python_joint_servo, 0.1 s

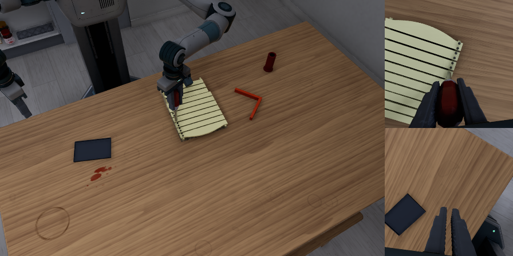R joints 112 70 -109 121 -82 88 -61, 484 -399 217, 0 0 -100, -94 -35 0, 10. L joints 77 27 -73 95 -102 101 85, 633 122 147, 2 1 -100, 35 -94 0, 32. Torso joints 672. Base. Camera 1363 -198 1133, -50 27 -82, 46 89 2
right.servo_j([1.959, 1.225, -1.896, 2.104, -1.437, 1.541, -1.069])
right.gripper.move(0.010)
left.servo_j([1.343, 0.476, -1.280, 1.665, -1.781, 1.767, 1.487])
left.gripper.move(0.032)
torso.move(0.672)
base.move(0.000, 0.000, 0.000)

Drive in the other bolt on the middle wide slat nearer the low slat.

left.servo_j([1.338, 0.476, -1.283, 1.665, -1.788, 1.761, 1.487])
left.gripper.move(0.000)
